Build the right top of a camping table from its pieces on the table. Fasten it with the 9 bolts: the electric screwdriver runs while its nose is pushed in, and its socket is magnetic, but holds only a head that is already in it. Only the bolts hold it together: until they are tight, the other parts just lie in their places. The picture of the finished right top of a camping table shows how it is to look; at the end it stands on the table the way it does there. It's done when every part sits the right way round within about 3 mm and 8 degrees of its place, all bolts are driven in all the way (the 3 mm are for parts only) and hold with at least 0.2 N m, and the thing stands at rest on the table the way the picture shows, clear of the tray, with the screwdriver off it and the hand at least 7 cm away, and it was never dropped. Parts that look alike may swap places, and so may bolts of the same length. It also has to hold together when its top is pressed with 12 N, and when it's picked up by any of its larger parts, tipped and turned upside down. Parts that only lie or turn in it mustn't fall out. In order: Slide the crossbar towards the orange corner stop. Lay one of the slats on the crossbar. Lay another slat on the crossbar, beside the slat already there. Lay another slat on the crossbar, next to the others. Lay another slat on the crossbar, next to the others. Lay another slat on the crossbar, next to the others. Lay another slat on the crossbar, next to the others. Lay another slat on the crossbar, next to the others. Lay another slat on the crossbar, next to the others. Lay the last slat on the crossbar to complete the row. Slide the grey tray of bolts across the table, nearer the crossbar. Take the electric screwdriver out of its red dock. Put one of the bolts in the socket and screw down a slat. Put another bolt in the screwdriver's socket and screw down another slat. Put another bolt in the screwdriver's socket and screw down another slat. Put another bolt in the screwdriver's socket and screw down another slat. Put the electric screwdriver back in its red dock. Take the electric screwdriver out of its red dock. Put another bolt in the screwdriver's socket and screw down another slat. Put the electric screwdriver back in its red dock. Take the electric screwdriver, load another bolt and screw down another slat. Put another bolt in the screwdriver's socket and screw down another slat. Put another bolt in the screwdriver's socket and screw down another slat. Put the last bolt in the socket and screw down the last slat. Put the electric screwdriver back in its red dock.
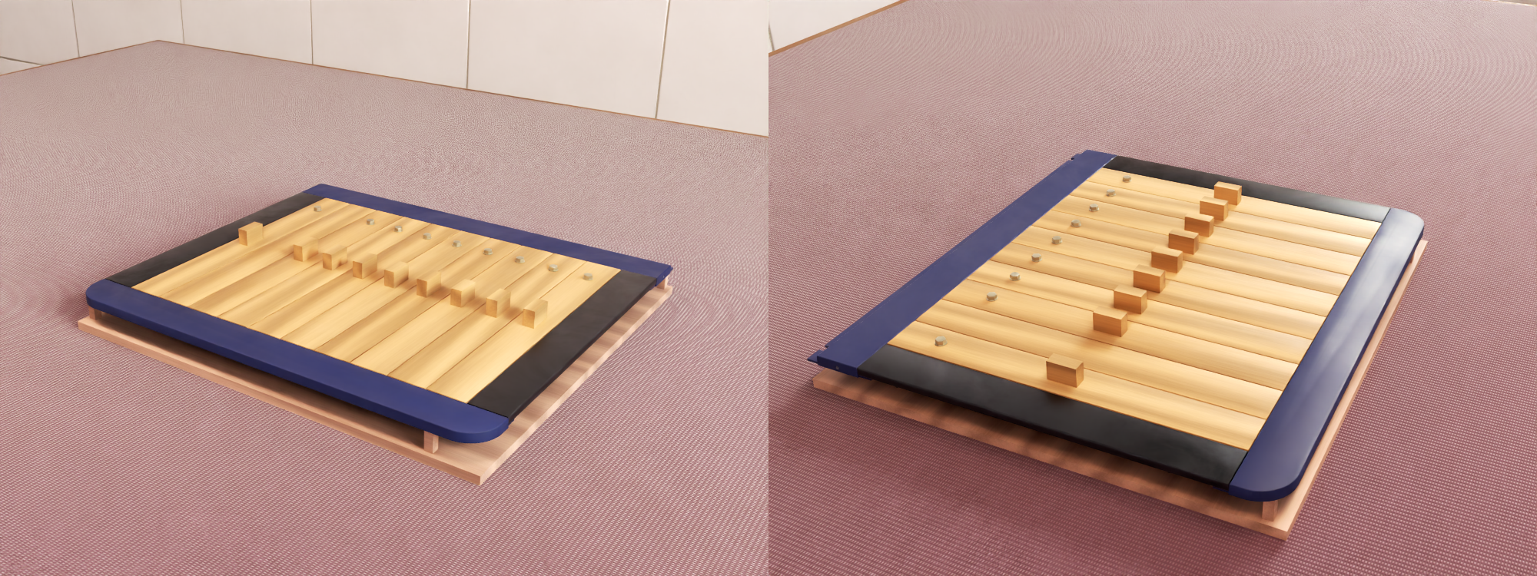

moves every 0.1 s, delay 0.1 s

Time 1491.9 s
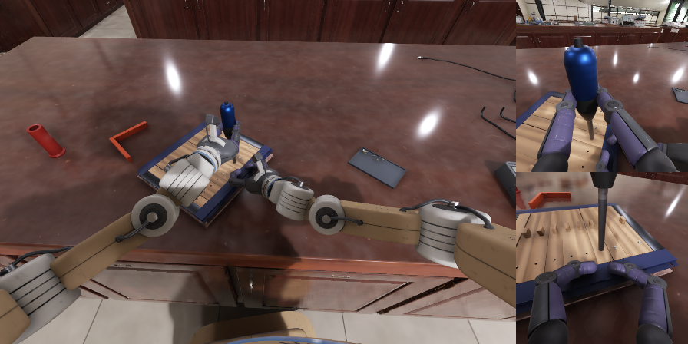C550 R488632361447539575581500558014t500485630i500515631e579594292 L486599368536519591593493464014t500491650i500460657e416597271 E492550

Lt503451458i497566482
L500504498t503452459i497566482
Lt503451458i497566482
Lt503452459i497566482
L499504499t503451458i497566482
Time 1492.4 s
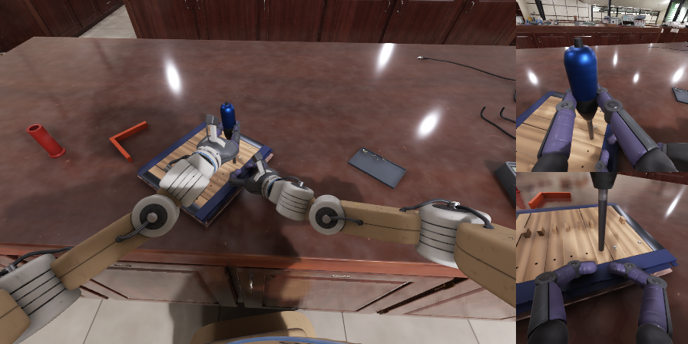C550 R488632361447539575581500558014t500485630i500515631e579594292 L486599368536519591593493464014t500491650i500460657e416597271 E492550

Lt503452459i497566482
Lt503451458i497566482
Lt503452459i497566482
L500504498t503451458i497566482
L500504498500501500500t503452459i497566482
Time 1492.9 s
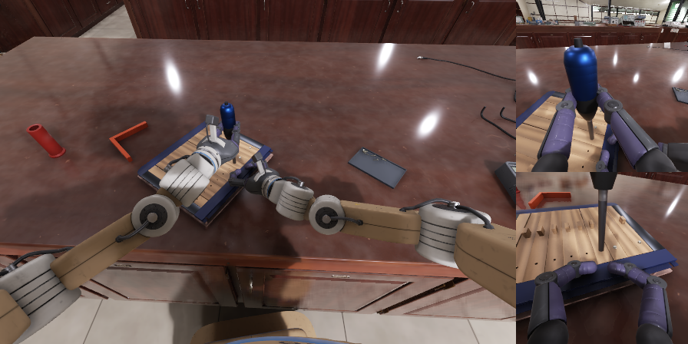C550 R488632361447539575581500558014t500485630i500515631e579594292 L486600368536519591593493464014t500491650i500460657e416597271 E492550

Lt503451458i497566482
L499504499t503452459i497566482
Lt503451458i497566482
L499504499499500500500t503452459i497566482
Lt503451458i497566482
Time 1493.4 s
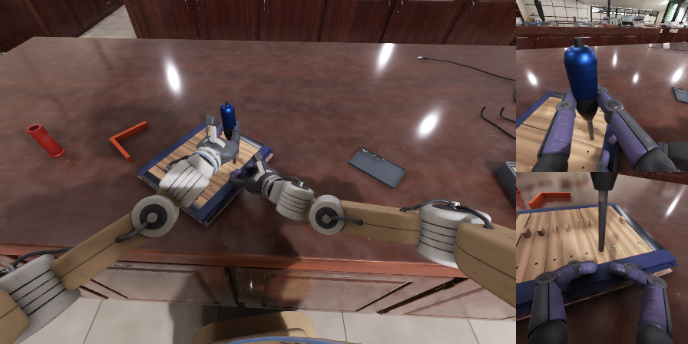C550 R488632361447539575581500558014t500485630i500515631e579594292 L486600368537519591593493464014t500491650i500461657e416597271 E492550

Lt503452459i497566482
Lt503451458i497566482
Lt503452459i497566482
Lt503451458i497566482
Lt503452459i497566482
Lt503451458i497566482e583540446
Lt503452459i497566482
Lt503451458i497566482
Lt503452459i497566482
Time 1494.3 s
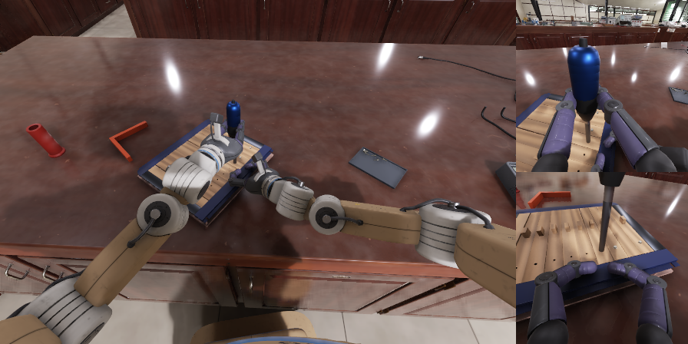C550 R488632361447540575581500558014t500485630i500515631e579594292 L487599368538519590592493463014t500491650i500460657e433606260 E492550

Lt503451458i497566482
Lt503451459i497566482
Lt503451458i497566482
Lt503451459i497566482
Lt503451458i497566482
